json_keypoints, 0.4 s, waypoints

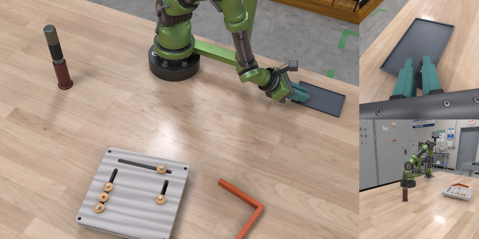R -28 422 24, -46 70 -55, 84 55 0, 15. Camera 917 466 957, -57 -28 -77, -44 90 1
{"arm": {"points": [26.8, 338.1, 90.0, -43.0, 412.6, 24.5, -13.5, 431.9, 24.5]}}

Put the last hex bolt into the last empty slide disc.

{"arm": {"points": [26.0, 337.6, 88.0, -36.8, 416.8, 22.5, -19.7, 427.7, 22.5]}}
